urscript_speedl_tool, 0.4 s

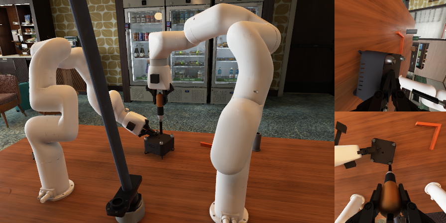R -38 276 965, 0 100 0, 92 0 -38, 34. L -96 484 1062, 86 46 -22, 45 -89 -11, 4. Camera 582, -1 33 94, 100 2 0

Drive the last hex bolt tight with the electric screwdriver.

speedl(in_tool([0.000, 0.000, 0.000, 0.00, 0.00, 0.00]), a=5) # right
rq_move(255) # right
speedl(in_tool([0.000, 0.000, 0.000, 0.00, 0.00, 0.00]), a=5) # left
rq_move(239) # left
